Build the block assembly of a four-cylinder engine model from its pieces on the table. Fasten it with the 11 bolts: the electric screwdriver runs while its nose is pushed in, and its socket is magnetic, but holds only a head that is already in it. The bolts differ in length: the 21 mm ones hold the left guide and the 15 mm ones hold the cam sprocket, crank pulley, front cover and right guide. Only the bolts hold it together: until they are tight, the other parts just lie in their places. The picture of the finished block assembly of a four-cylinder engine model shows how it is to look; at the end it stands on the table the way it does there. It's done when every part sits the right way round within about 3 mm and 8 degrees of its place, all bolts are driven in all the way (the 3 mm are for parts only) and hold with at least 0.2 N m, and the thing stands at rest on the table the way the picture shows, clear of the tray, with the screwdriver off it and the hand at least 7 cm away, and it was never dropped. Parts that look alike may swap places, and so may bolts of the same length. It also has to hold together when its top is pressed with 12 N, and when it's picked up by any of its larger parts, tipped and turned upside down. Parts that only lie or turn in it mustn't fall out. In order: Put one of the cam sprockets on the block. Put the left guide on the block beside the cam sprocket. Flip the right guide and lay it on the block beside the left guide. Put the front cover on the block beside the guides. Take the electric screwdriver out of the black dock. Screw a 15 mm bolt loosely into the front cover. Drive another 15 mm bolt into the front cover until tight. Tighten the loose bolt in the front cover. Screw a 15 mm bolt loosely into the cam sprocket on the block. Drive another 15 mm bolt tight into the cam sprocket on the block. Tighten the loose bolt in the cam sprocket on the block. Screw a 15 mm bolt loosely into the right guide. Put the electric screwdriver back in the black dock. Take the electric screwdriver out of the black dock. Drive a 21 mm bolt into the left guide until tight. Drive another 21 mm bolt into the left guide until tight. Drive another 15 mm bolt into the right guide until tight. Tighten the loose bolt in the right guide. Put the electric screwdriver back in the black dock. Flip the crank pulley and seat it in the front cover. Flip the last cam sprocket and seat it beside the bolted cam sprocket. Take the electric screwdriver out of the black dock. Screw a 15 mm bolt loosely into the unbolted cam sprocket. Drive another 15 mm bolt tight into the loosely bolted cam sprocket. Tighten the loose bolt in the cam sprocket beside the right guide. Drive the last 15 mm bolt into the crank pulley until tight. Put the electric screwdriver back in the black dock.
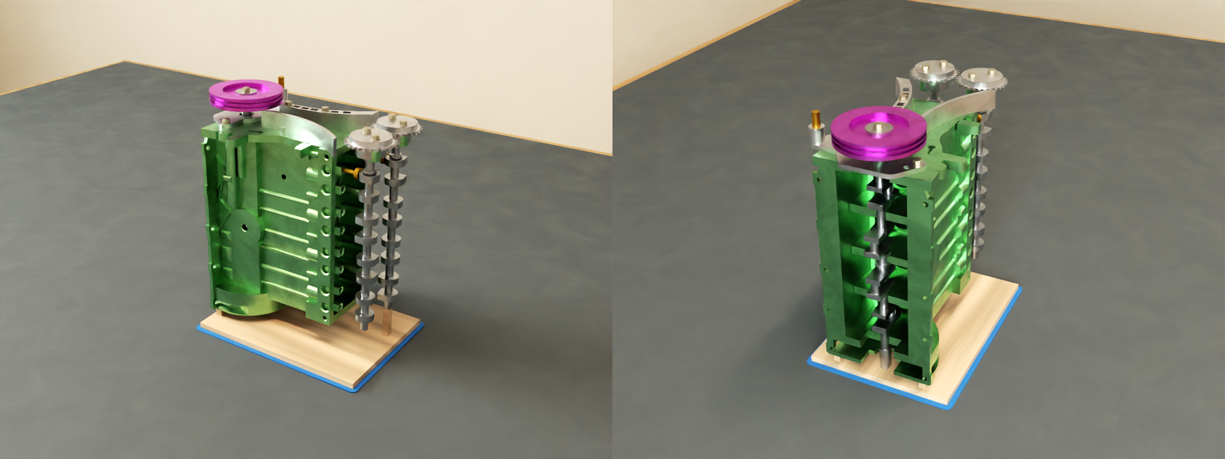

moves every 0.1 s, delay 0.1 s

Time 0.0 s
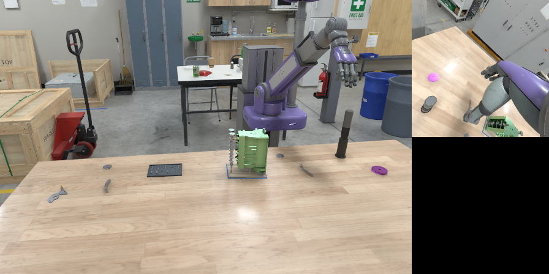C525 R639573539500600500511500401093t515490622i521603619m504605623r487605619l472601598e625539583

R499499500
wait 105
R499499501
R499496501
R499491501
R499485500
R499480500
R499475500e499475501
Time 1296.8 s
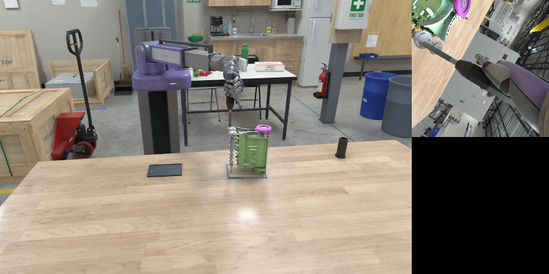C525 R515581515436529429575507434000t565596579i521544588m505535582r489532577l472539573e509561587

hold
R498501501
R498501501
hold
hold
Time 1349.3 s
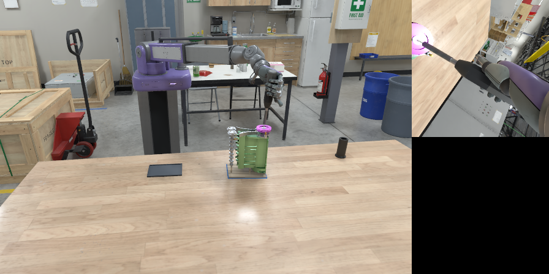C525 R555579501462543418593517467000t565596579i521544588m505535581r489532576l472539573e530550568

R499499501
R499499500
hold
R499499500i500498495
R499499500
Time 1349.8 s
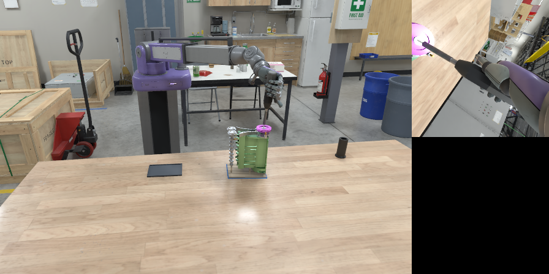C525 R554579501462543418593517467000t565596579i521543588m505535581r489532576l472539573e530551568

R499499500
R499498500m500499495
R499498499
hold
R499498500
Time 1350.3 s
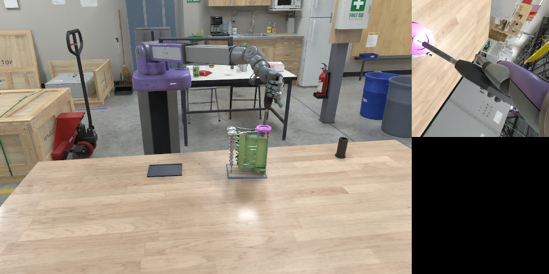C525 R555579500462543418593518467000t565596579i521543588m505535581r489532576l472539573e530551567

hold
R499498501
hold
R499499502
hold
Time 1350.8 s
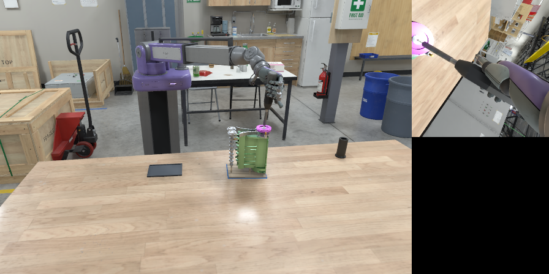C525 R555580500462543418593518467000t565596579i521543588m505535581r489532576l472539573e530551568

R498499503
R498498502
hold
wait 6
R498497503499500499500
R498497506497500499500
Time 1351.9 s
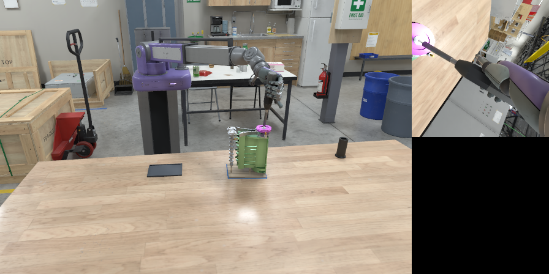C525 R555580501462543418593517467000t565596579i521543588m505535581r489532576l472539573e530552568

R498497507496500498500
R498497507496500498500
R498497507496500498500
R498496507495500499500
R498496507495500499500
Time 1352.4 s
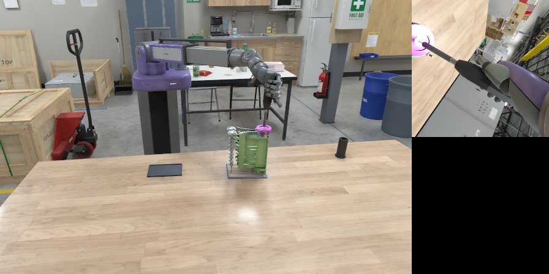C525 R554579503463537415593512465000t565596579i521543588m505535581r489532576l472539573e529555573

R498496507496500499500
R497497507496500499500
R498497507496500499500
R498498506497500499500
R498499504498500499500
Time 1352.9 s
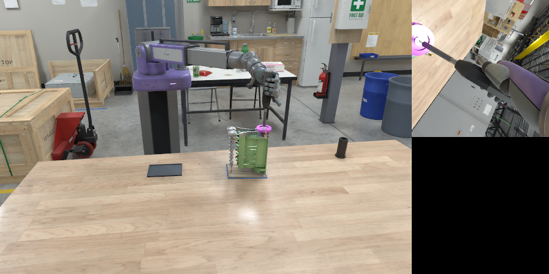C525 R554578506464531412593509465000t565596579i521543588m505535581r489532576l472539573e527557577

hold
R499499501
R499499501
R498500501
R498500501
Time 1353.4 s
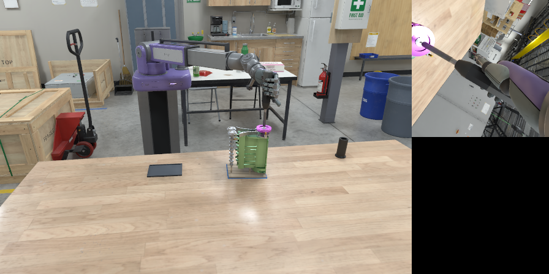C525 R553579507464530412593508465000t565596579i521543588m505535581r489532576l472539573e527558578

R499498501
hold
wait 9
R498499501
hold
R499500501
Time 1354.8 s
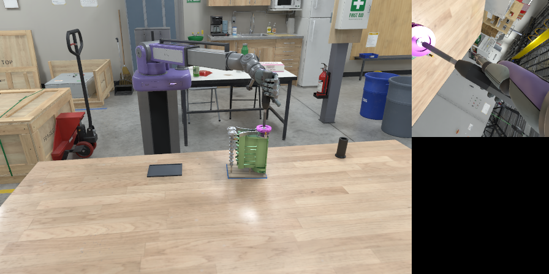C525 R553579507464530412593508465000t565596579i521543588m505534581r489532576l472539573e527558578

hold
R500501502
hold
R499501501
R499501501r500499495
hold
Rm501499494
